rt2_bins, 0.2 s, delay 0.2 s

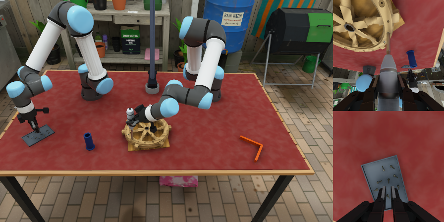R 457 -634 58, -3 2 -100, 85 52 -1, 10. L 523 -93 192, -40 -65 -64, 85 -53 1, 37. Camera 1388 25 1001, -76 5 -65, 3 100 4

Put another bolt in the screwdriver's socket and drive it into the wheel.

0 128 128 128 128 128 128 225 128 128 128 128 128 128 174
